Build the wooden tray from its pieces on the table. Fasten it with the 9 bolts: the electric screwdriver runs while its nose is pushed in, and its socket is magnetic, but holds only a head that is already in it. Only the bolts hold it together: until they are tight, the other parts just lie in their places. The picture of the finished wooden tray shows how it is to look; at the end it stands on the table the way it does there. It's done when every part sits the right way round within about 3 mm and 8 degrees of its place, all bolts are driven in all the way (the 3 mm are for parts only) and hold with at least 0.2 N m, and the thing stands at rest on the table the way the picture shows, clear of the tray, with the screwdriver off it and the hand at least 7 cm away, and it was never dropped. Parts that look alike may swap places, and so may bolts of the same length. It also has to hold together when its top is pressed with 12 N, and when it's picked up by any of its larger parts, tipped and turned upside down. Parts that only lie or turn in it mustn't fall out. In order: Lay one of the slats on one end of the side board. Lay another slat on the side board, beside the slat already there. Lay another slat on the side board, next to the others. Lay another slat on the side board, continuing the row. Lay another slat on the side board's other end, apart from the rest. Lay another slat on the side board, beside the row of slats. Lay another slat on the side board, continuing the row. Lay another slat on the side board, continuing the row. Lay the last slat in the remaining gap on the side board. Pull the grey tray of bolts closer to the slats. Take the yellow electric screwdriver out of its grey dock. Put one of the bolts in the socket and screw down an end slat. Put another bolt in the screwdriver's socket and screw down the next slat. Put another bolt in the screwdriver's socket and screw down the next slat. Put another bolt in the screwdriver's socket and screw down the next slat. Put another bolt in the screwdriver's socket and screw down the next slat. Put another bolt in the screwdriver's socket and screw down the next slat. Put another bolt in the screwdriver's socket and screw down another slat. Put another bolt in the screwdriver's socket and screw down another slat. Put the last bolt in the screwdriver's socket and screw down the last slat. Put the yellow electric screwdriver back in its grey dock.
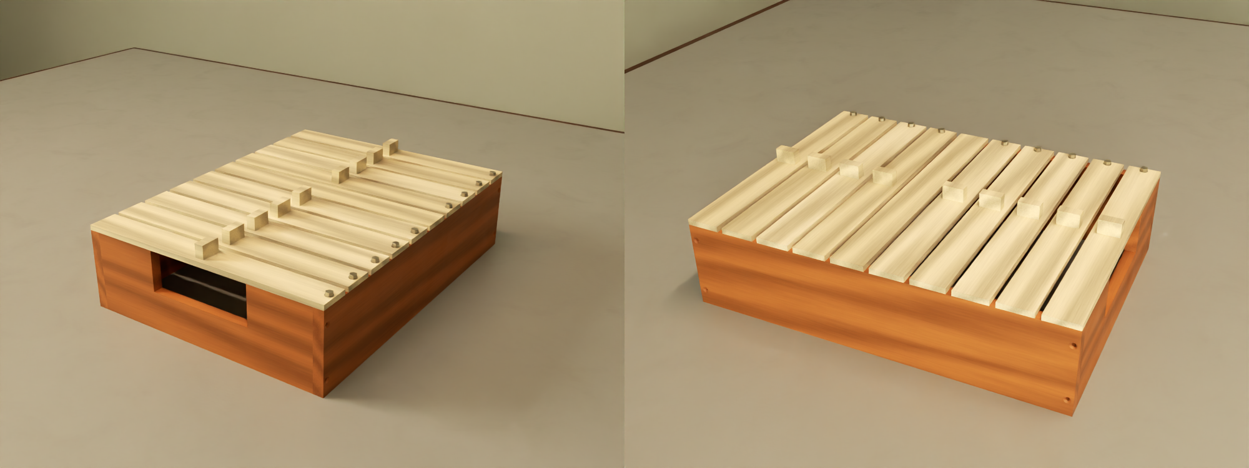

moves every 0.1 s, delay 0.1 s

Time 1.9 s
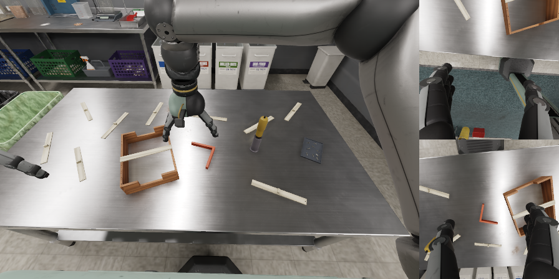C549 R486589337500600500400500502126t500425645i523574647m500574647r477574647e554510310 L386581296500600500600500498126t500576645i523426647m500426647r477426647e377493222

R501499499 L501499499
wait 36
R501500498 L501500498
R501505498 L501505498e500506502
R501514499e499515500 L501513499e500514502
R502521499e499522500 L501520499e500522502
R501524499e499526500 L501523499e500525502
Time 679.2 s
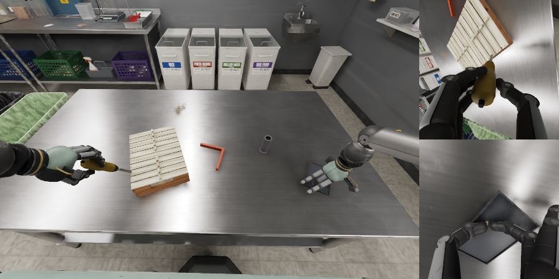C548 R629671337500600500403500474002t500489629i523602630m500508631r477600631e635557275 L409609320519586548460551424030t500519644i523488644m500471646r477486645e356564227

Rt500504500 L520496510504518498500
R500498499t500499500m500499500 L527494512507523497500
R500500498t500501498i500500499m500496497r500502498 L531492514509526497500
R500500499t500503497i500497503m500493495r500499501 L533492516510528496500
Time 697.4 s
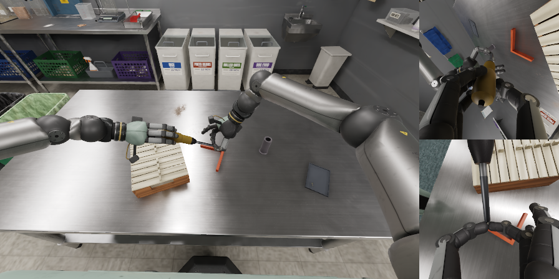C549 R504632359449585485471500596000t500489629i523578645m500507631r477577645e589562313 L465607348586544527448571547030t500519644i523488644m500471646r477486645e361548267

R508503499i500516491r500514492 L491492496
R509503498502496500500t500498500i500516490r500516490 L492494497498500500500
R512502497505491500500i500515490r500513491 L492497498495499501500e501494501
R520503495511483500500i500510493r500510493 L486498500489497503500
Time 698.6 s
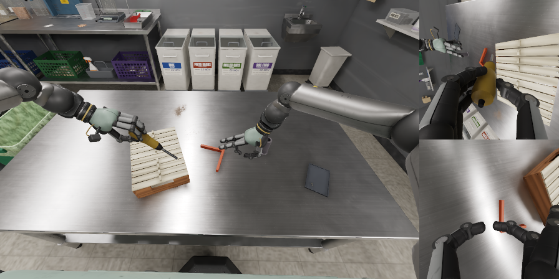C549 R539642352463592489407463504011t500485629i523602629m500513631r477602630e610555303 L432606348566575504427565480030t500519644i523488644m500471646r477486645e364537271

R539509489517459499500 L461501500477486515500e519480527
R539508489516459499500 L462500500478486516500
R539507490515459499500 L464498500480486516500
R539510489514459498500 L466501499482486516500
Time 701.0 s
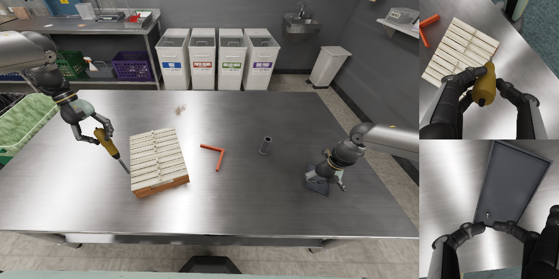C549 R617666334500600500599500487011t500485629i523602629m500513631r477603629e635551275 L402610349533592478430508429030t500519644i523488644m500471646r477486645e381524291

hold
hold
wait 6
R500500499
hold
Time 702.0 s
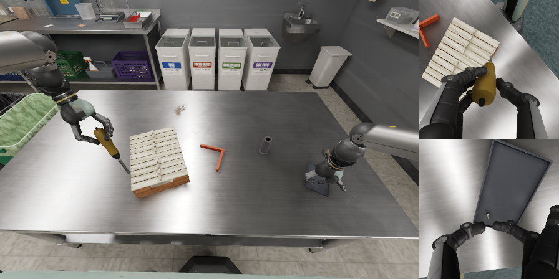C549 R617666334500600500599500486011t500485629i523602629m500513631r477603629e635551275 L402610349533592478430508429030t500519644i523488644m500471646r477486645e381524291

hold
hold
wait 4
L501497495i500504499
L503495490
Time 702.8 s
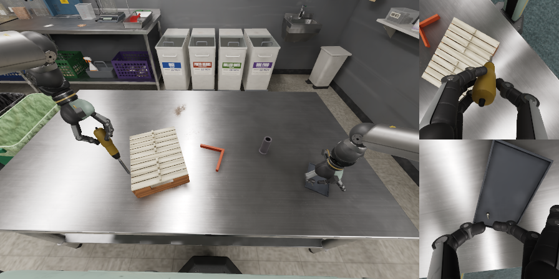C549 R617667334500600500599500487011t500485629i523602629m500513631r477603629e635551275 L402610349533592478430508429030t500519644i523488644m500471646r477486645e381523290

L504496489
L503498490i500504498
L503500494
L502502496
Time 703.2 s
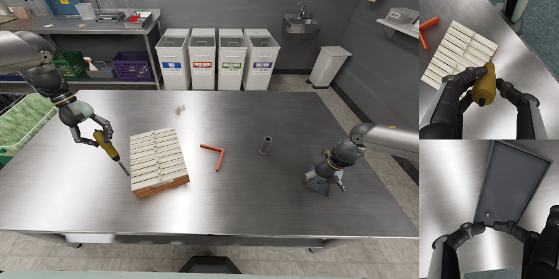C549 R617667334500600500599500487011t500485629i523602629m500513631r477603629e635551276 L403609345533592479430508429030t500519644i523488645m500471646r477486645e378524287

L502503497
L501502497
L501500497
L500500497
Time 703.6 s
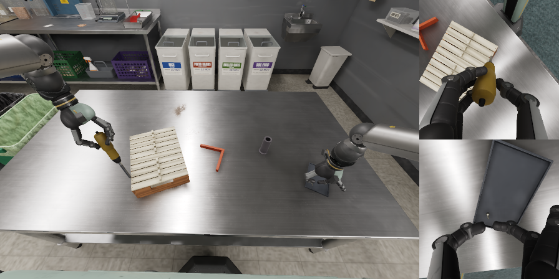C549 R617667334500600500599500487011t500485629i523602629m500513631r477603629e635551275 L404611344533592478430508429030t500519644i523488644m500471646r477486645e377525287

L500500498
L501500498
L501501498
L501501498
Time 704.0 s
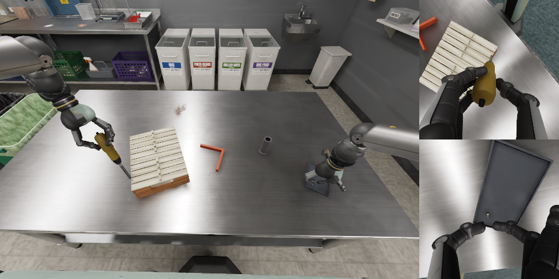C549 R617667334500600500599500486011t500485629i523602629m500513631r477603629e635551275 L404611344533592478430508429030t500519644i523488644m500471646r477486645e377525287

hold
hold
L500500498
hold
hold
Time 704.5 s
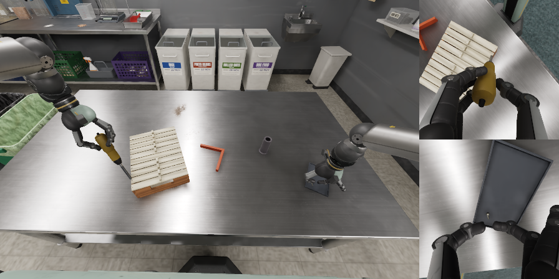C549 R617667334500600500599500487011t500485629i523602629m500513631r477603629e635551276 L404612344533592478430508429030t500519644i523488644m500471646r477486645e376525287

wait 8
L502499497500500501500
L506496494502501503500
L512494489505501506500
L517491483509500509500
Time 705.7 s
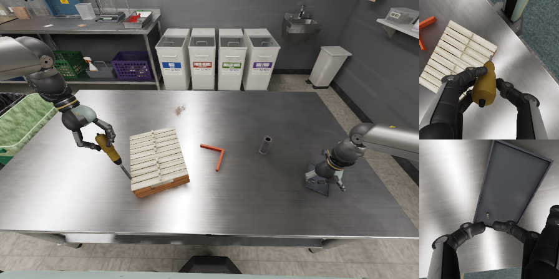C549 R617667334500600500599500487011t500485629i523602629m500513631r477603629e635551275 L406611343530593480429508430030t500519644i523488644m500471646r477486645e374525283

L520490478512500511500
L521492476513500511500
L521494477513500511500
L521495478513500511500
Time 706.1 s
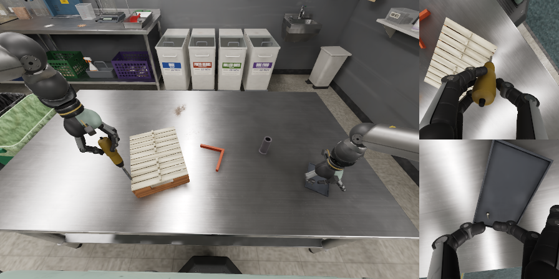C549 R617666334500600500599500486011t500485629i523602629m500513631r477603629e635551276 L414608335514599497428508431030t500519644i523488644m500471646r477486645e367525273

L518495481511500509500e498494493
L509496489506500505500
L503498496
hold
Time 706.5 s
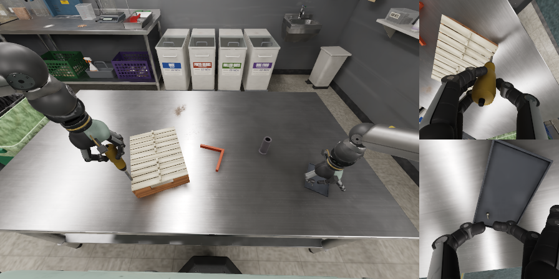C549 R617667334500600500599500486011t500485629i523602629m500513631r477603629e635552276 L419607329502599510427509432030t500519644i523488644m500471646r477486645e366524271

L499499499
hold
hold
hold
